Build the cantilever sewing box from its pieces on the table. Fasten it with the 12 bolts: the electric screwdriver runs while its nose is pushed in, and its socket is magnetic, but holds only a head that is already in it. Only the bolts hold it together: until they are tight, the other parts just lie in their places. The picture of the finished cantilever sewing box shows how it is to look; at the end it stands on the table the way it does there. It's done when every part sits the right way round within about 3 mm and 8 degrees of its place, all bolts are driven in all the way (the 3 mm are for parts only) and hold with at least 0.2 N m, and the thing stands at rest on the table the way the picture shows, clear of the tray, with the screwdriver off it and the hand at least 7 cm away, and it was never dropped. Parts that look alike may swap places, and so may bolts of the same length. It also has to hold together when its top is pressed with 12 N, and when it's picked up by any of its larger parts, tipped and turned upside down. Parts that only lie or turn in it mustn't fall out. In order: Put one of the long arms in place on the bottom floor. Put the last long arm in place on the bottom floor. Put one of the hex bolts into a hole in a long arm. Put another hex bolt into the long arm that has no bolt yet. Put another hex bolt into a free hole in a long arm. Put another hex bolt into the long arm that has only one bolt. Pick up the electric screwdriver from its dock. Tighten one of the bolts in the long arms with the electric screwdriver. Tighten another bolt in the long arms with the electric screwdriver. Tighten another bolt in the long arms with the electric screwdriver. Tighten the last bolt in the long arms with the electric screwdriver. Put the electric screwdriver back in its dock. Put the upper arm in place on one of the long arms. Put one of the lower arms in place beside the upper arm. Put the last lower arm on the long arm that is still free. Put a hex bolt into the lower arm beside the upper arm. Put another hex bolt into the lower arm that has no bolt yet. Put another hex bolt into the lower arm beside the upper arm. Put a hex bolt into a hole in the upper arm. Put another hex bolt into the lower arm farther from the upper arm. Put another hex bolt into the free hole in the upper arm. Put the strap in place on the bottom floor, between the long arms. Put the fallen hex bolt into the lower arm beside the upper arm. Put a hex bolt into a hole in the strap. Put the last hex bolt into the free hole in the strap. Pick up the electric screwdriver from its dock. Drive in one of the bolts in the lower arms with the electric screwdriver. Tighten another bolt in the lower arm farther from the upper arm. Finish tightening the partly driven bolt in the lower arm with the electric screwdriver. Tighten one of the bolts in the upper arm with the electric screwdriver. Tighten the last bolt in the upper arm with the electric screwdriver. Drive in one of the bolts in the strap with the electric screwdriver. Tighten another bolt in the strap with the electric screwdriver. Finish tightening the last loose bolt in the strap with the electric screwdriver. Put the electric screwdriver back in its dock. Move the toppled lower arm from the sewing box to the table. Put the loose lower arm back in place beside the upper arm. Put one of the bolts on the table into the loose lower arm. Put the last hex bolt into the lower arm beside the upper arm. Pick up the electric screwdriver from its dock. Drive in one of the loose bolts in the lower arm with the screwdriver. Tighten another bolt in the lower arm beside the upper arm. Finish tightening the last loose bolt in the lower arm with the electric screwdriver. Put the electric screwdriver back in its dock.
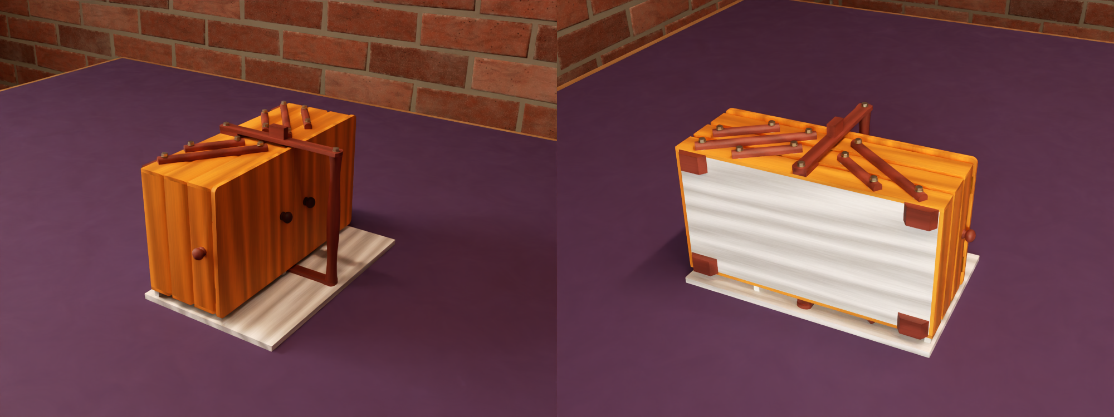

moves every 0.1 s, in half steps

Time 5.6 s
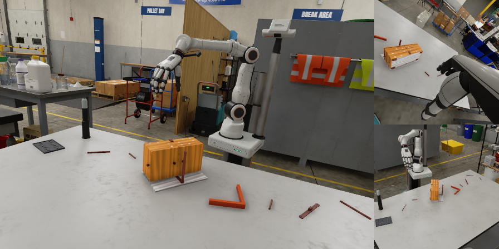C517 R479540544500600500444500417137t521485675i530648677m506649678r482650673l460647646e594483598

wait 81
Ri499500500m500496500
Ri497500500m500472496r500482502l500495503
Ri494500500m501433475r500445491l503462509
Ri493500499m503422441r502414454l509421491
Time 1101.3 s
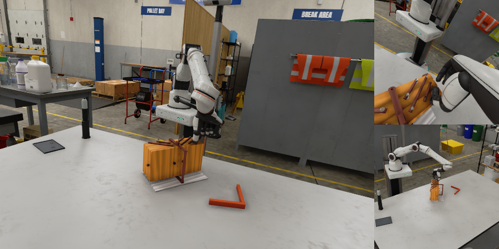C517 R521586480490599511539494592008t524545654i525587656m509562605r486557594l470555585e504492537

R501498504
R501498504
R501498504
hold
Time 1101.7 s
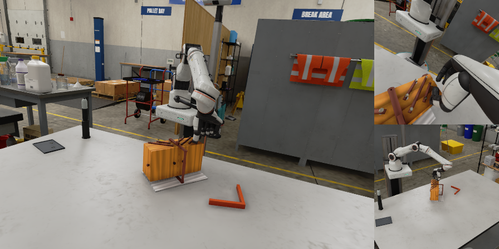C517 R521586481490599511539494592008t524545654i525587656m509562605r486557594l470555585e504491537

R498496501
R498492501
R499490502
R499490502
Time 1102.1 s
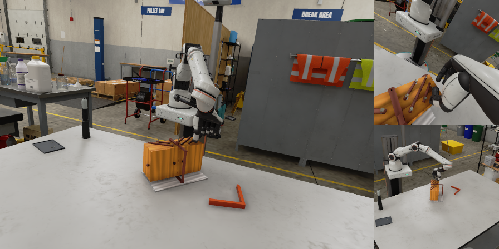C517 R521585480490599511539494592008t524545654i525587657m509562605r486557594l470555585e504491537

R499490502t500504500i500498500
R506488500497500512500t500507500i500495500
R516486496494500523500
R523490491494500521500i500495500
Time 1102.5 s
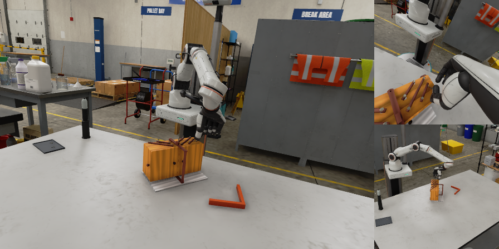C517 R523583479480598509539500592000t524552654i525583657m509562605r486557594l470555585e507491538

R519494489t500498500i500499500
R510498492t501500499i501497499m500500498r500500498l500501498
R502498499498500499500t501502499i501496498m500499495r500500496l501500496
Rr500500496l501501496
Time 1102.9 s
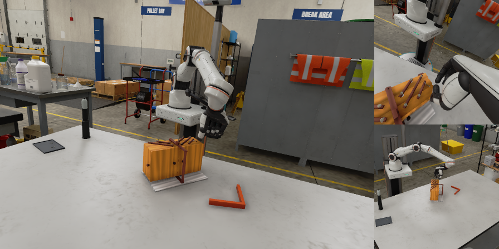C517 R525583477478597508540502592000t525552654i526579655m509561602r486557591l470556582e509493537

Rm500500495r500500496l501501496
Rt500502500i500498500m500500495r500500496l501501496
Rt499499501i499502502m500500503r500500503l500499503
Rm500501507r500501505l499500504
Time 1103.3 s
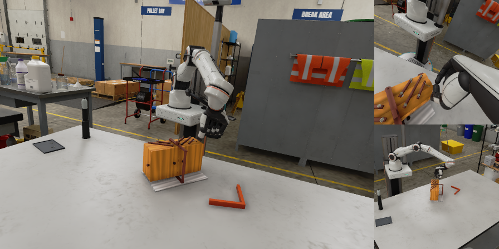C517 R525583477478597508540502592000t525554654i526579656m509561600r486557590l470556581e509493537

hold
Ri500501500m500501503r500500503l500500503
Rm500500501
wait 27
R497498503t500499500i500501500
R489498503499500487500
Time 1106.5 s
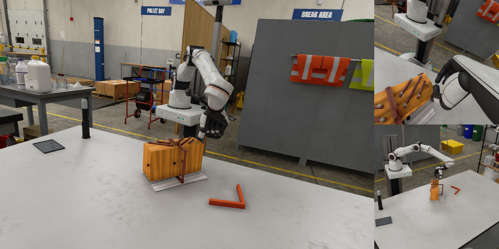C517 R525583477478597508539502592000t524552654i526581657m509562605r486557594l470556585e509493537

R478498505498498475500
R474500504497498470500
R480502505497500470500
R486506505499500479500
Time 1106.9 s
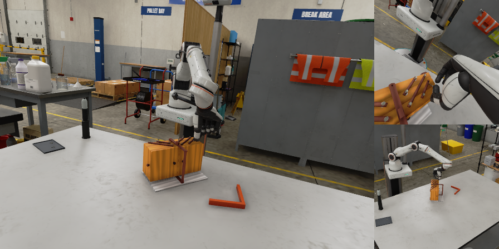C517 R521584478498600506538495592000t524552654i526582657m509562605r486557594l470556585e502489538

R491508504501500490500
R495510503501500496500
R497508503
R499504504
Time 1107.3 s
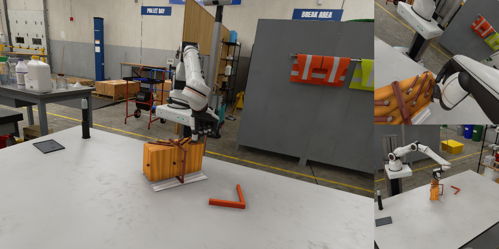C517 R520586478503600506538493592000t524552654i526582657m509562605r486557594l470556585e500489537

R499504504
R499504502
R499504502
hold
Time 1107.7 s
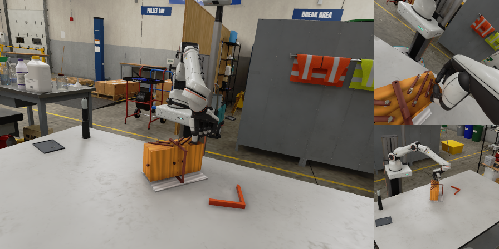C517 R520587478503600506538493592000t524552654i526582657m509562605r486557594l470556585e500490537

hold
Rt500499501i499501500
hold
hold
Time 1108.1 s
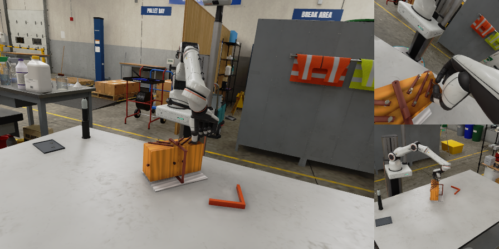C517 R520587478503600506538493592000t524552654i526582656m509562605r486557594l470556585e500490537

Rt500500501i500499500
Rt500504501i500496501
hold
R501496504t500504500i501495500
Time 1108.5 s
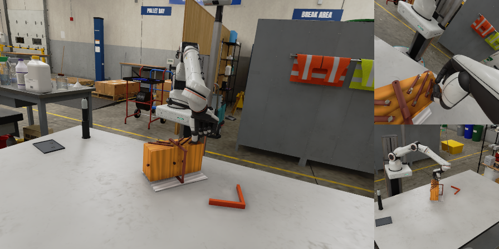C517 R520587478503600506538493592000t524555655i526579657m509562605r486557594l470556585e500490537

R501492504t500504500i501495500
R499490502t500500499i500498500
R499486502t500501499i500498499m499500500r500500499l500500499
R499486502t501503497i501496497m500500496r500500496l501500496
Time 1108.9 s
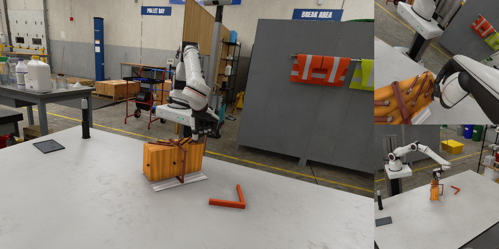C517 R520585478503600506538493592000t524556654i526577657m509561605r486557594l470556585e500489538

R499486504t501506498i501494497m500500495
Rt501506498r500500496l501501496
Rm500500495r500500496l501501496
R499498502m500500496r500500496
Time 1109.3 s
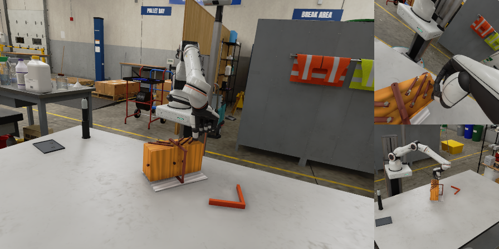C517 R520583478503600506538493592000t525558654i527575656m509562599r486557589l470556579e500488538

Rm500500496r500501496l500501497
Rm500500496r500501496l500501497
Rm500500496r500501496l500501497
Rm500500496r500501496l500501497
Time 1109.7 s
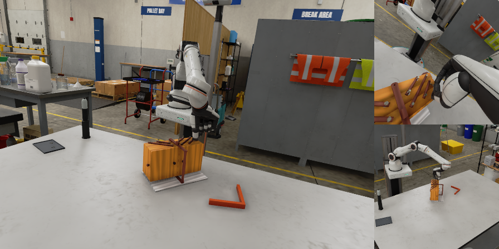C517 R520583478503600506538493592000t525558654i527575656m509562594r486558584l470558575e500488538

Rm500501496r500501497l500501497
Rr500502497
Rm500502498r499502498l500501499
hold
Rr499502499
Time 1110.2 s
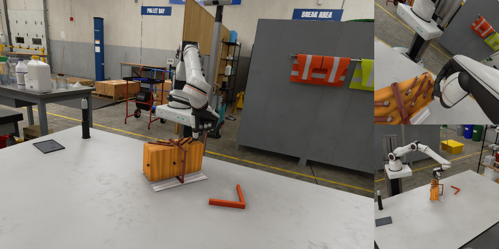C517 R520583478503600506538493592000t525558654i527575656m510564589r486560580l469559572e500488538

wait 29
R501498502
R511492499t500501499i500499499m500500503r500499502l501499502
R520488493t500496500i500504500m499498510r500497509l501497507
R522490493t500493501i499507501m499499510r500499509l502496509
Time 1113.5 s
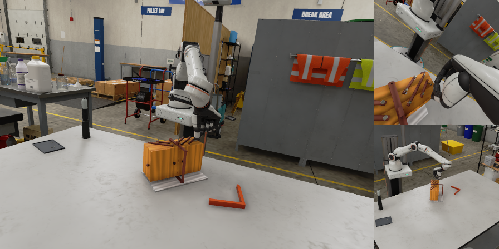C517 R522583477503600506538493592000t524558654i526575656m510564591r486560581l469559573e501489538

R518496494m500499506r500499506l501498509
R511498499i499503500m500500503r500500503l500499505
Rm500500503r500500503
Rr500500503l500500502
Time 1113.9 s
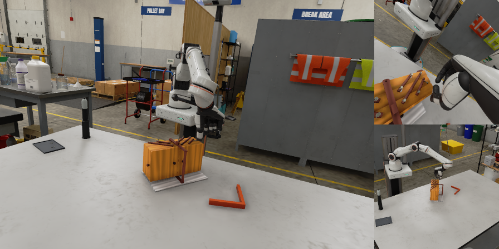C517 R525582476502600506538493592000t524551655i526582657m509562600r486558590l470555584e503491537

Rm500500503r500500503
Rm500500503r500499502
Rm500500503
Rm500500503r500499501
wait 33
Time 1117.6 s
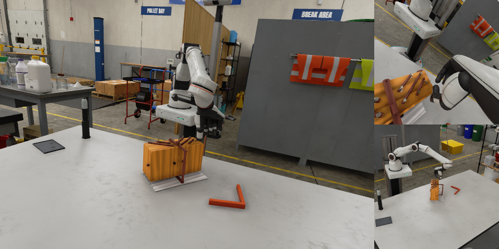C517 R525582476503600506538493592000t524551655i526582657m509562606r486557594l470556585e503491537

R499496502499502504500t500501500
R497492503501504519500t500503499i500497499m500500497r500500498l500500498
R497492505502504532500t501504498i501496498m500499495r500500496l501500496
R498500506502504533500t500503498r500500496
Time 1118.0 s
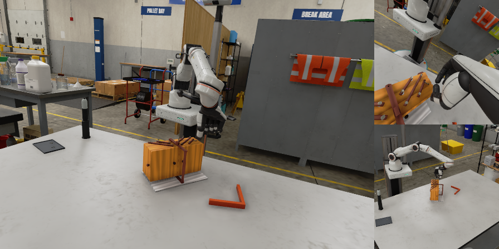C517 R524581476487599508541498591000t525554654i526579655m509561602r486557591l470556582e505492537

R499506504501504527500t500499501i500501501m499501503r500500502l500500502
R499510502500502515500m500500503r500500503l500500503
R499510504m500500503r500500503
R497504503m500501501
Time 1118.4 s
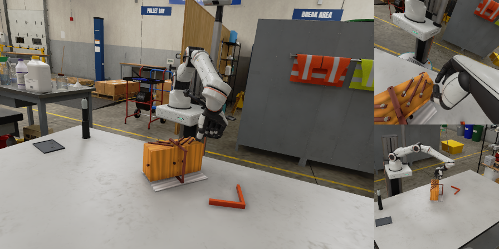C517 R523584476477597509542502591000t525553655i526581657m509561604r486557593l470556585e508495536

hold
hold
Rm500500501
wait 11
R497498503
R488500507507502498500
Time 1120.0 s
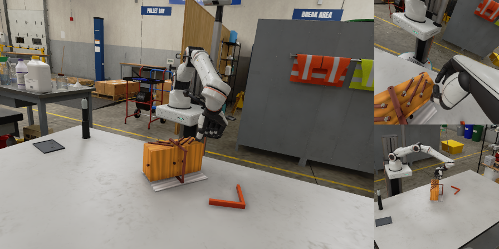C517 R523584476478597508542502591000t525552655i526581657m509562605r486557593l470556585e508494536

R479502511512504495500
R477510509512504493500
R483514508512504495500
R492512506
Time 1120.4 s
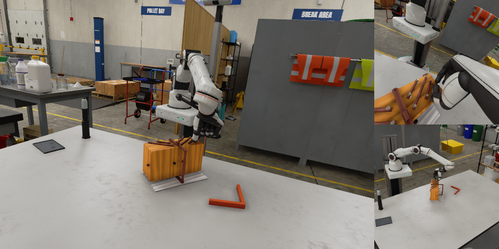C517 R519585478483597517545492589000t525552655i526581657m509562605r486557594l470556585e505499533

R497510505
hold
hold
hold
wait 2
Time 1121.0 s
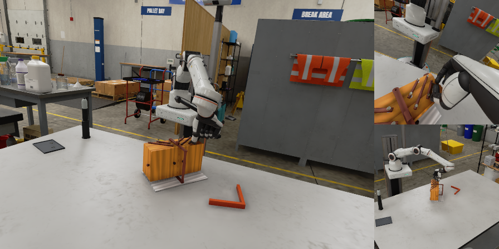C517 R519587478482597518545492589000t525553655i526581657m509562605r486557594l470556585e505500533

hold
R499498504
hold
Rt499500500
hold
R499500504
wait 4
Rt500503500i500496500
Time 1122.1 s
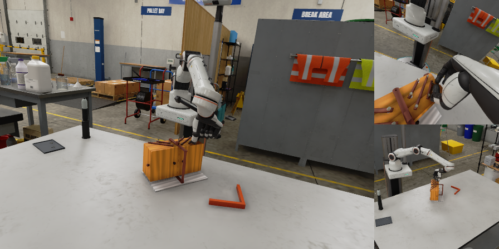C517 R519587478482597518545492589000t524553654i526581657m509562605r486557594l470556585e505500533

Rt500504500i500495500
Rt500504500i500495500
Rt500504501i501495500
R499498504t500500499i500498499m500500499
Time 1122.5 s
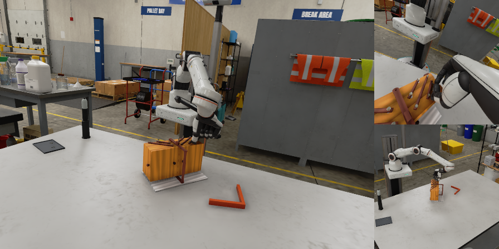C517 R519587478482597518545492589000t524556655i526577658m509562605r486557594l470556585e505500533

R499494504m500500498r500500498l500500498
R498490501t500499499m500500497r500501497l500500497
R499486502t500501500i500498499m500500497
R499486502r500500498
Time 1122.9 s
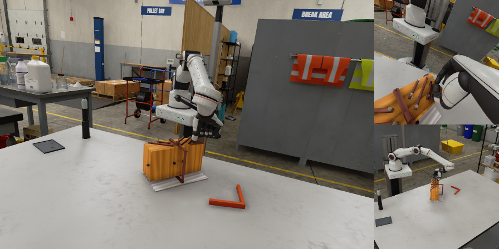C517 R519585478482597518545492589000t524555654i526576657m509562603r486558591l470556582e505499533

R499486504m500500498
R499488504r500500499l500501499
R499492504
hold
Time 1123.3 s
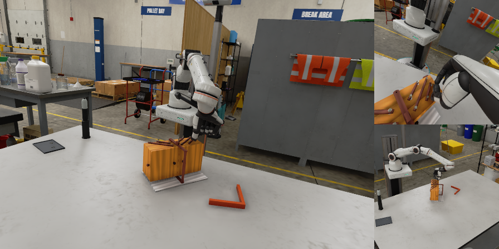C517 R519583478482597518545492589000t524555655i526576657m509562601r486558590l470556581e505498533

hold
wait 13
R499494502
R497480503
R491466504500506500500
